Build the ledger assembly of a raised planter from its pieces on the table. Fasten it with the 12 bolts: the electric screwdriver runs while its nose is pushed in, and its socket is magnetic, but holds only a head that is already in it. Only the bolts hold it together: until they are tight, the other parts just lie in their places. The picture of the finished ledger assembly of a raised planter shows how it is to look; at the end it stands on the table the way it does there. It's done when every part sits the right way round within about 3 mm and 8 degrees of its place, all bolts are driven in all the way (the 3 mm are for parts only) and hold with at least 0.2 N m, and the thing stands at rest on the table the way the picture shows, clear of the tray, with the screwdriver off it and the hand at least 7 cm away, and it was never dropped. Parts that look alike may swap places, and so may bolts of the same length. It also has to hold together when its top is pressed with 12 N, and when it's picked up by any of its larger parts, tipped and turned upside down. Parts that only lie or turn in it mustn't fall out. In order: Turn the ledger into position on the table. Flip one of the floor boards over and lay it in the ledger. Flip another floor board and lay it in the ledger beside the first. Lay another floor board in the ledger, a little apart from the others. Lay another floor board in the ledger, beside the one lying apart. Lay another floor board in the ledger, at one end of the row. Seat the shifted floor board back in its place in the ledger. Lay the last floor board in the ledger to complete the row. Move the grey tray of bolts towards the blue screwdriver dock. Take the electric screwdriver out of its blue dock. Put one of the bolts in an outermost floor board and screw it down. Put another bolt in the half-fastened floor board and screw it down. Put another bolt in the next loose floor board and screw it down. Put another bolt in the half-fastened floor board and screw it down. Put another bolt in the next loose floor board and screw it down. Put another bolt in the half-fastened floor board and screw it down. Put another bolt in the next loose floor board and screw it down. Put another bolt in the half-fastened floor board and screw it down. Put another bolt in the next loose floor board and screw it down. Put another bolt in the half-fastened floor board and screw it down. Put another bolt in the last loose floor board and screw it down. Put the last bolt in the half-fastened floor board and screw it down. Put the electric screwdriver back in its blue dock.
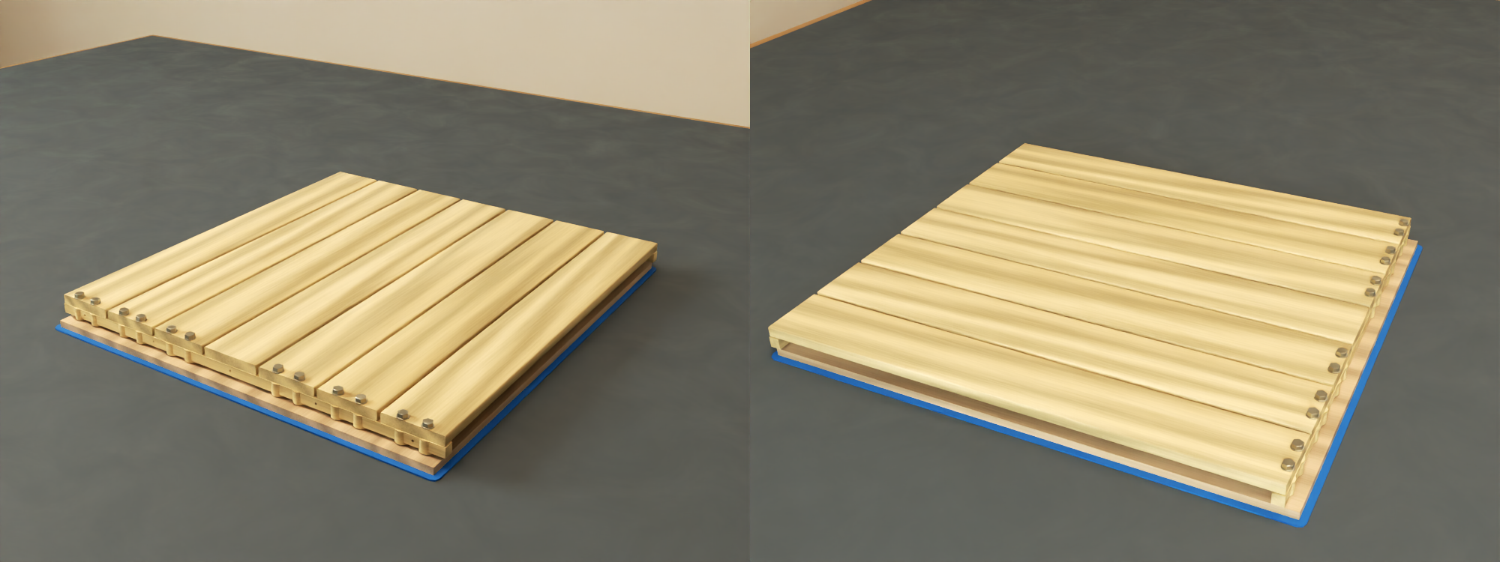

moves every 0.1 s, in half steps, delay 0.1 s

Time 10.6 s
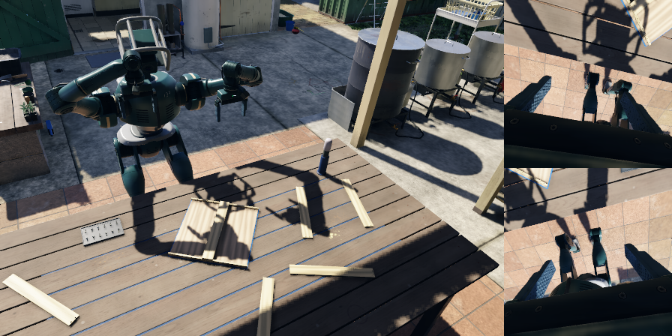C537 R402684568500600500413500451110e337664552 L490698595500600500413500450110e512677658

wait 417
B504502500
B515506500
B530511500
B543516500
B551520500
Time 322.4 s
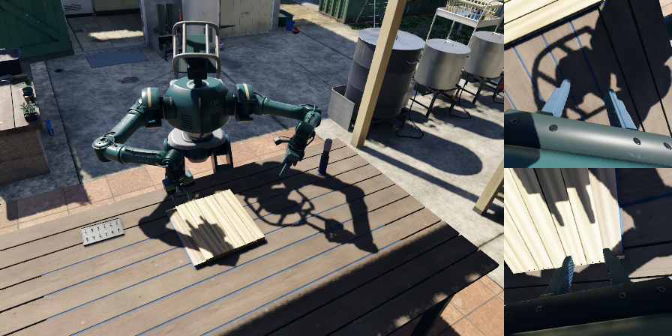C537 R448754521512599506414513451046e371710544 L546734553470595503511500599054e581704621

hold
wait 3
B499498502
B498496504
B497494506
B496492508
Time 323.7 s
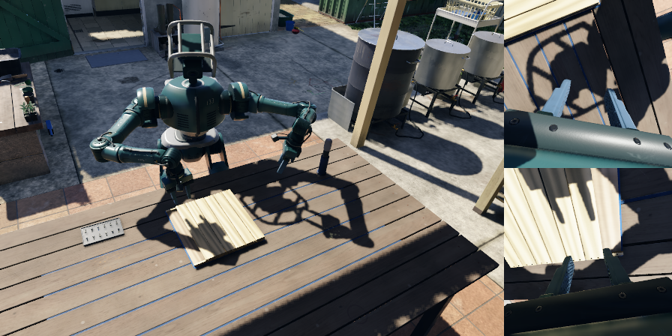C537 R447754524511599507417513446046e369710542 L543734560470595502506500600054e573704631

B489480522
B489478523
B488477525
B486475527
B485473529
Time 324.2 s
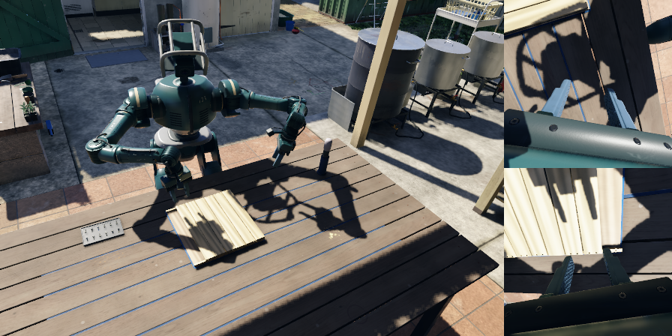C537 R445754527511599508422513439046e365710539 L538734572470595499498500600054e561704645

B485472530
B484470533
B483469534
B482467535
B482465537
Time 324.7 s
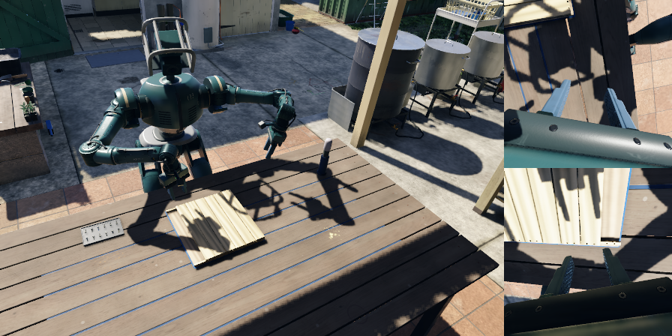C537 R442754531510599509428513432046e362710535 L530734585470595496488500599054e547704659

B482464538
B481463540
B480463540
B479461542
B479460543
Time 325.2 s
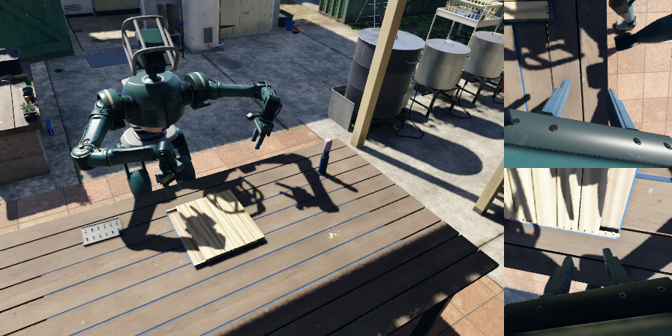C537 R437754536508599510438513422046e357710529 L516734602471595492474500597054e523704678

B479459544
B478458545
B478458545
B478457546
B478457546
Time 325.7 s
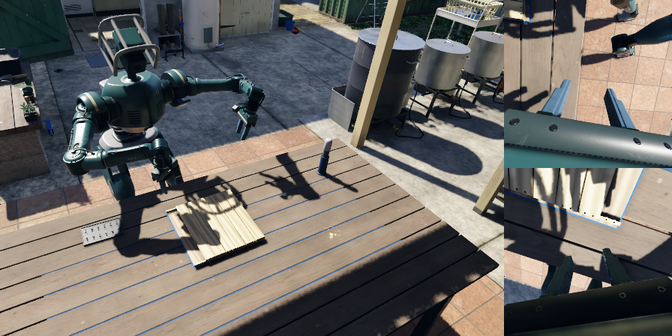C537 R430754540507599511452513413046e353710521 L498734618473595487459500591054e493704694

B477457547
B477457546
B477456547
B477456547
B478456547
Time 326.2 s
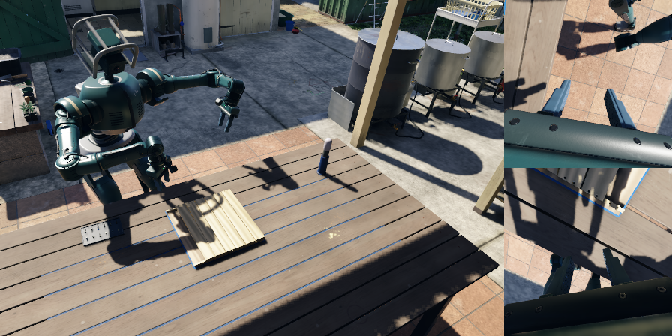C537 R422754544505599512469513406046e349710510 L475734634476595482443500582054e452704708

B478457546
B478457546
B478458545
B478458545
B478459544
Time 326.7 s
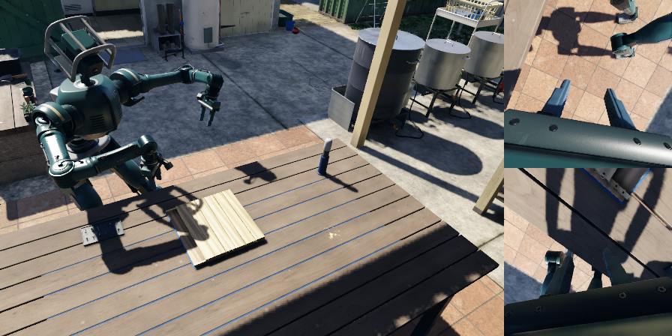C537 R414754547503599513485513402046e348710500 L451734643479595479430500571054e416704713

B479459544
B479459544
B479461542
B480463540
B481463540
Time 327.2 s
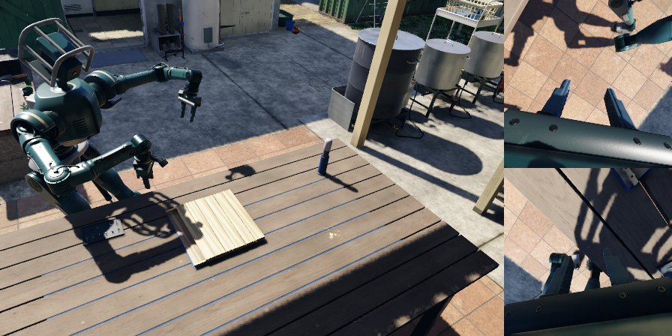C537 R406754548501599513500513401046e349710492 L428734649483595476419500559054e383704712

B481464539
B482466537
B482467535
B483468534
B484470532
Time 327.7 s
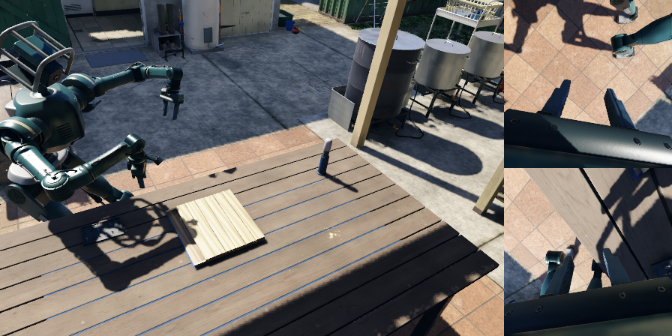C537 R400754547499599513514513402046e350710484 L407734651486595473412500548054e355704707

B485471531
B485473530
B486474528
B487477526
B488478524
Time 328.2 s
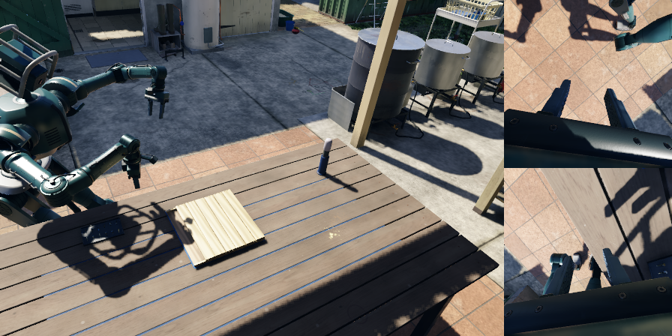C537 R395754547498599513523513404046e352710480 L392734650489595472408500539054e337704702

B489480522
B490482519
B491484517
B492485516
B493488514
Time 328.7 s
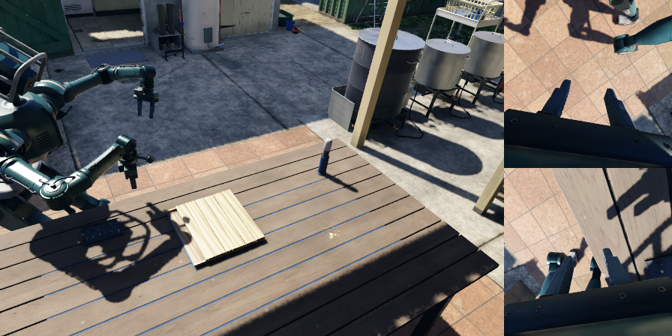C537 R392754546497599513531513406046e353710475 L381734649491595471405500532054e321704696

B494490511
B495492508
B497494507
B498496505
hold
